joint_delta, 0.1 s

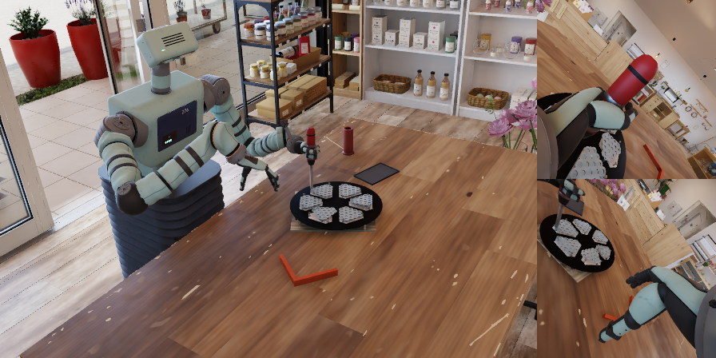R joints 71 49 -36 110 94 -101 60, 541 -100 217, 1 0 -100, 82 57 1, 81, tips 13 -11 103, 18 87 105, 3 89 105. L joints 12 24 -1 125 44 -40 99, 533 181 188, 50 -87 1, -86 -50 9, 0, tips 29 -53 86, 17 -30 58, 5 -30 57. Torso joints 184. Base. Camera 1442 -1170 1007, -55 68 -48, 80 60 -7

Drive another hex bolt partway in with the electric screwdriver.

R500500500499500500500500t500500500i500501499m500500500 L501501500500500498500500t499497499i501492488m500492491 B500500500
